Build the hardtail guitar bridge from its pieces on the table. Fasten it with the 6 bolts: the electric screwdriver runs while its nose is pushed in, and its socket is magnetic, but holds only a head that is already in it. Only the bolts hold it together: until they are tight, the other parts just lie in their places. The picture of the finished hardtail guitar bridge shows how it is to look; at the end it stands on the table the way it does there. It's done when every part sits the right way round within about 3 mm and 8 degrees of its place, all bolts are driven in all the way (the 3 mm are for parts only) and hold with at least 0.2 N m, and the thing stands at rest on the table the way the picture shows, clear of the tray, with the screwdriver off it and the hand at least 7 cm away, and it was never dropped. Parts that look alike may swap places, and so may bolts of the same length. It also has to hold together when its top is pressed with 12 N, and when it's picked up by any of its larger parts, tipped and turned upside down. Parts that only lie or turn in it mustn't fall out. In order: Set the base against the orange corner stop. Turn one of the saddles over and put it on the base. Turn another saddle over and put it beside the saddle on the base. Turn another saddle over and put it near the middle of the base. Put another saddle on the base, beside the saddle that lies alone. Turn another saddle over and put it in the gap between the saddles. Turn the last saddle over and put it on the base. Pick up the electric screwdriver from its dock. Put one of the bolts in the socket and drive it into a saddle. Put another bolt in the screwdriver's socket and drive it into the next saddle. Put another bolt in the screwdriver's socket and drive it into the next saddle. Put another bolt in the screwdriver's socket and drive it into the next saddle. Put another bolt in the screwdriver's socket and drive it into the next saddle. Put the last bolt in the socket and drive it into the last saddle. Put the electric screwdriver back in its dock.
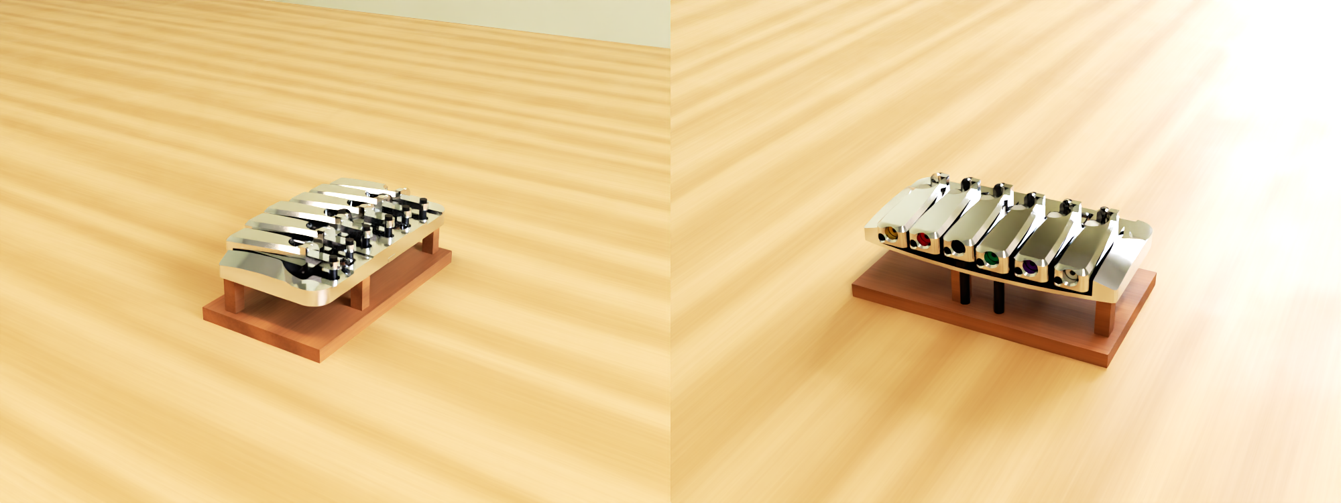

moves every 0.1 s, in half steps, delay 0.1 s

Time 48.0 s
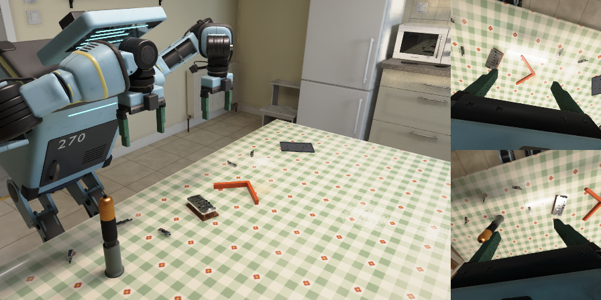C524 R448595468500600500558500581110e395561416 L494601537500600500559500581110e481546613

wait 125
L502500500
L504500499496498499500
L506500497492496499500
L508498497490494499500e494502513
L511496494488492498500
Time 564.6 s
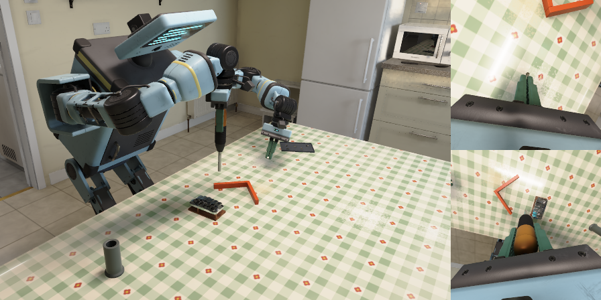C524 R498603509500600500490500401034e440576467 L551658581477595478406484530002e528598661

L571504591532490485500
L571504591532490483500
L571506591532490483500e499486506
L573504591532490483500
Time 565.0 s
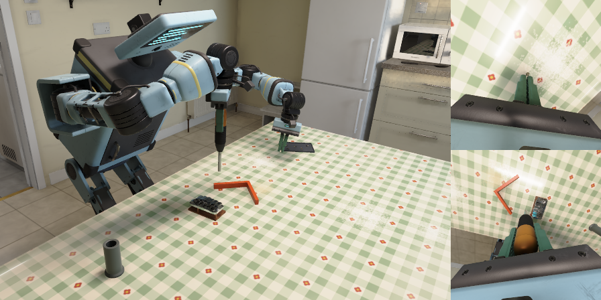C524 R498603509500600500490500401034e440577468 L566659601489599500403489520002e527596663

L573502591532490481500
L573502589530490482500
L573502587526492484500
L573502587522494487500
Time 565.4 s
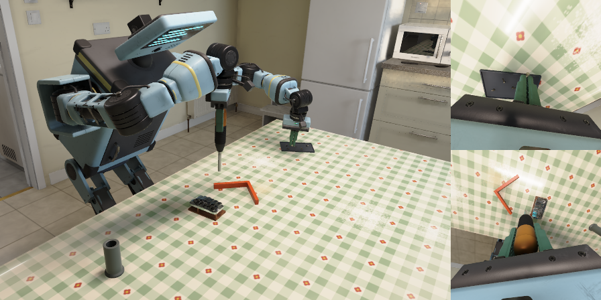C524 R498603509500600500490500401034e440577468 L579659618498598518401496512002e527595663

L563512576515496490500
L549522560507498493500
L529528534503500495500e501502496
L510526513
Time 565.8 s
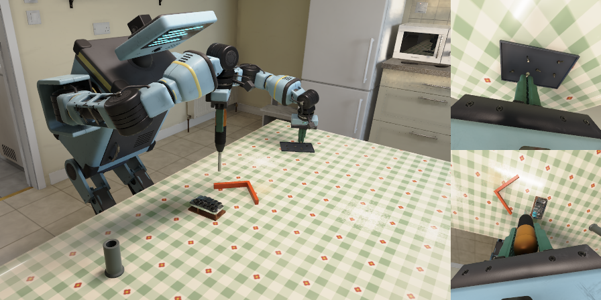C524 R498603509500600500490500401034e440576468 L590663632502597525400500510002e527596663

L502518500
hold
hold
hold
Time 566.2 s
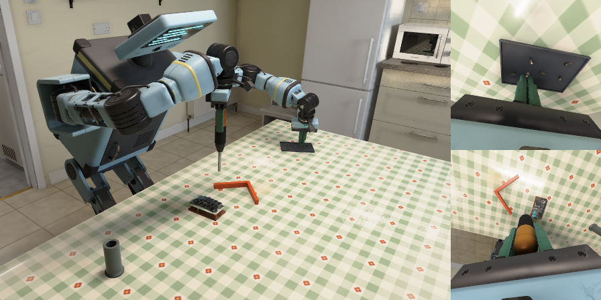C524 R498603509500600500490500401034e440576468 L590666632503597525400500510002e528596662

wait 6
L498504500
L498506500
L500506500
hold
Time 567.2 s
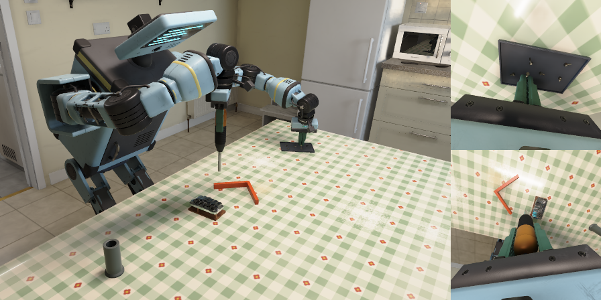C524 R498603509500600500490500401034e440576468 L590667632503597525400500510002e528597662

L500502500
L500504500
hold
L500504500
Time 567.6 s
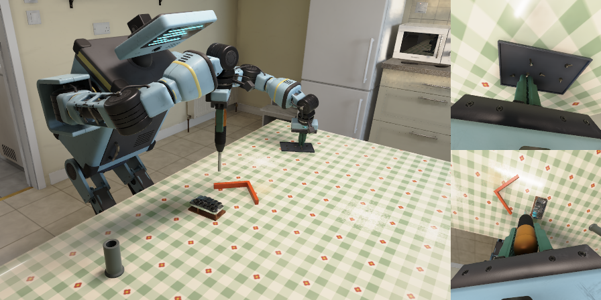C524 R498603509500600500490500401034e440576468 L590667631503597525401500510002e528597662

L500504500
L500506500
L500500500
hold
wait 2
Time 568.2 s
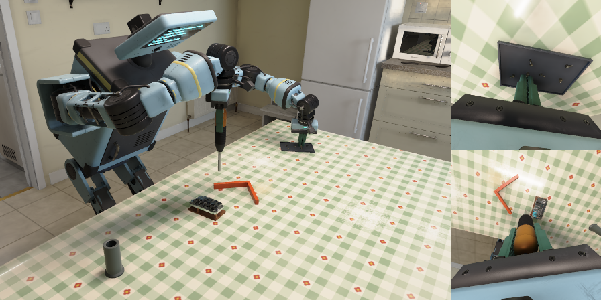C524 R498603509500600500490500401034e440576468 L590668631503597525401500510002e528597662

hold
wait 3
L500500500500500500514
L498500502500500500508
hold
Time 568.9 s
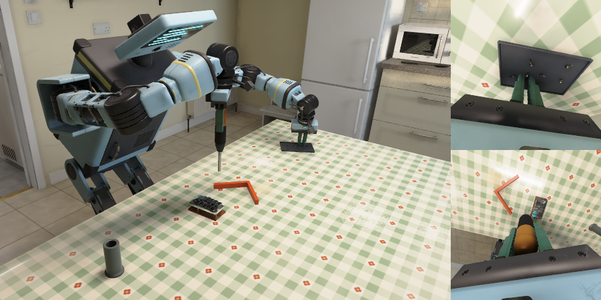C524 R498603509500600500490500401034e440576468 L590667632502597525400500510009e528597662

L500500500
hold
L500494500
L500486500
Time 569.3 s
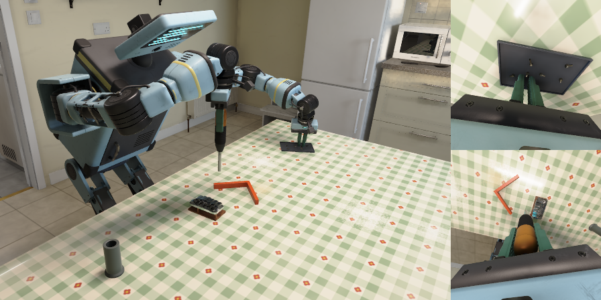C524 R498603509500600500490500401034e440576468 L590667632503597525400500510009e528597662

L500476500
L500470500
L500474500
L500482502
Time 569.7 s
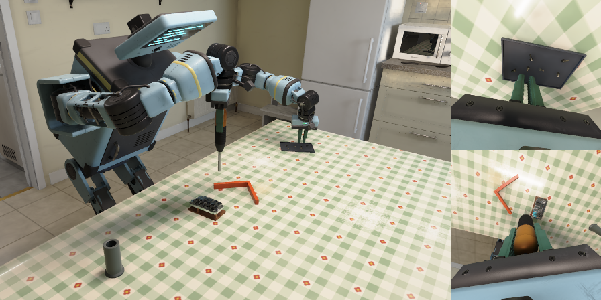C524 R498603509500600500490500401034e440576468 L590662631503597525401500510009e527595663

hold
hold
hold
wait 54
L500504500
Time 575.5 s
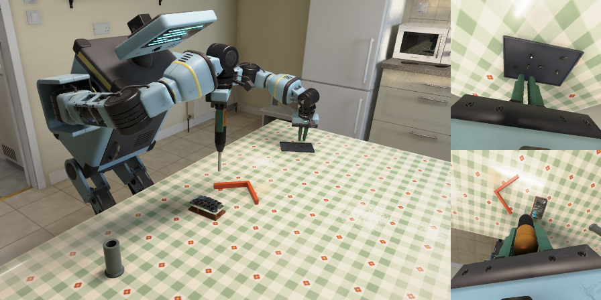C524 R498603509500600500490500401034e440576468 L590661632503597525400500510009e527595663

L500510500
L500512500
L500512498
L498512498
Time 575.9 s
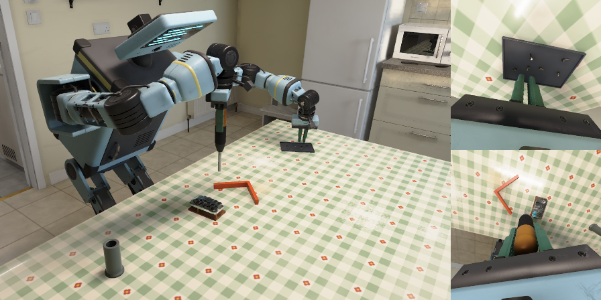C524 R498603509500600500490500401034e440576468 L590663632503597525400500510009e527596663

L498510500
L500508500
L500506498
L500508498
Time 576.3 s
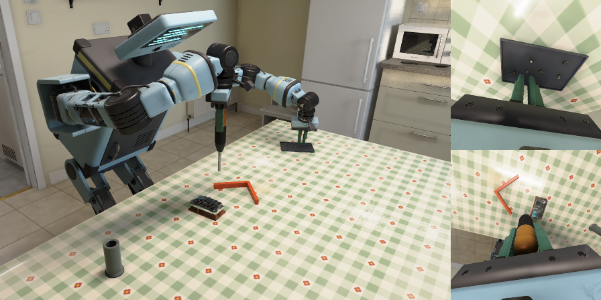C524 R498603509500600500490500401034e440576468 L590665631503597525400500510009e527596662

L502508500
hold
L500502498
L500504498
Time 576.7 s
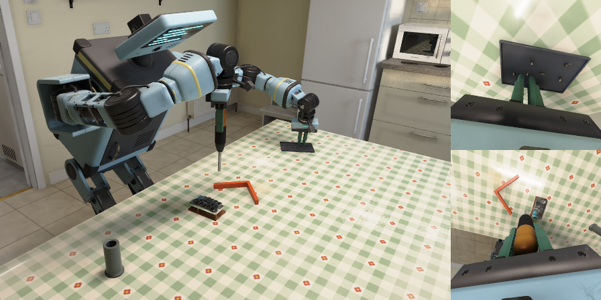C524 R498603509500600500490500401034e440576468 L590666631503597525400500510009e528597662

L500506500
L498506500
L498504500
L498504502
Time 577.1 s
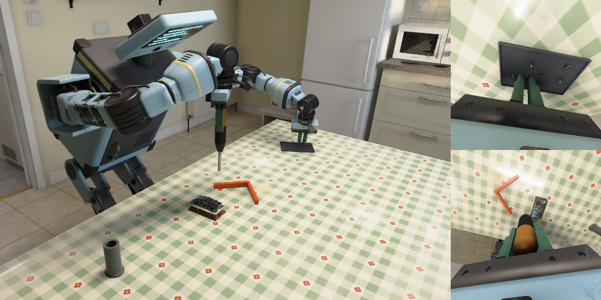C524 R498603509500600500490500401034e440576468 L590667631503597525401500510009e528597662

L500504502
L500506502
L500500500
hold
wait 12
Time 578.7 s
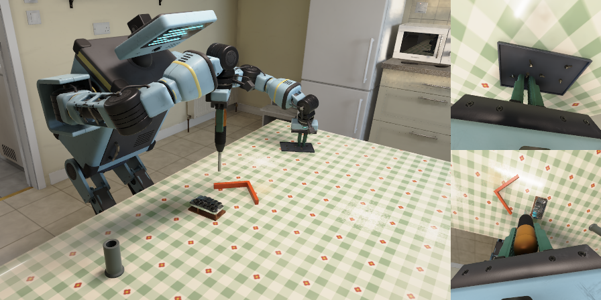C524 R498603509500600500490500401034e440576468 L590668631503597525401500510009e528597662

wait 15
L500500502500500500491
hold
hold
hold
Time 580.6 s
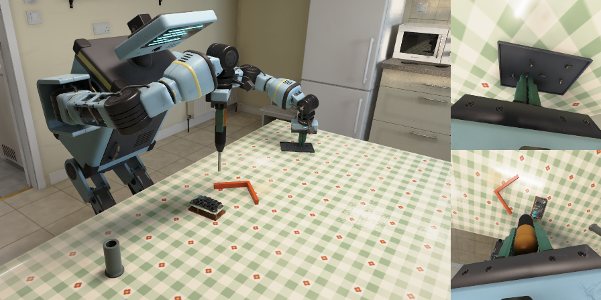C524 R498603509500600500490500401034e440576468 L590668631503597525401500510002e528597662

hold
hold
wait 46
L500494500
L500484500
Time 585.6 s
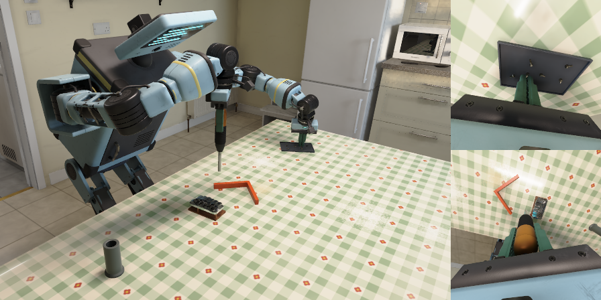C524 R498603509500600500490500401034e440576468 L590667631503597525401500510002e528597662

L495468493
L485454482
L471452464496502503500
L453466442491504507500
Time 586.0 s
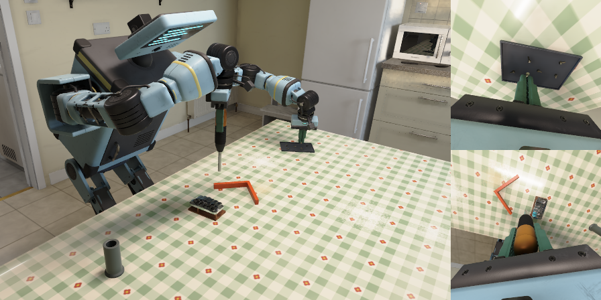C524 R498603509500600500490500401034e440576468 L588660628503597525401500510002e527595663

L441480424485504510500
L434490416478506515500
L432496417474508518500
L432498417472510516500
